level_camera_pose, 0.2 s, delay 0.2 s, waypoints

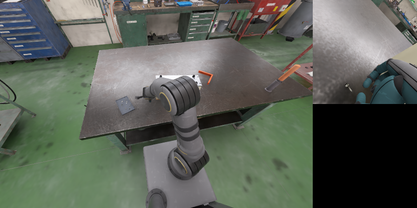R -41 614 495, 0 100 0, 14 0 99, 5, tips 15 27 90, 15 52 92, 6 37 62. Base. Camera 1391, 0 81 59, 100 0 0
R490653374500600500514500599005t500500500i500500500m500500500 B500500500

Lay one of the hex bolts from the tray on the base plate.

R490654374501600499515501599006t500499500i499500500m500500499
